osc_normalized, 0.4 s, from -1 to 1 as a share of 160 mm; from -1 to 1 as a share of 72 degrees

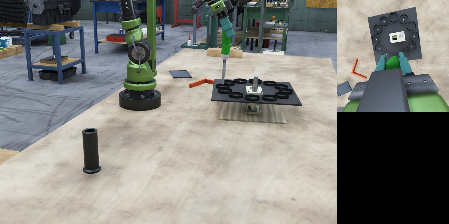R 335 63 299, 45 8 -89, 17 -98 0, 36. Camera 563 -1418 504, -28 90 -33, 95 30 1

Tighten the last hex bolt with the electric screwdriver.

[-0.003, 0.000, -0.029, 0.000, 0.000, 0.000, 0.44]
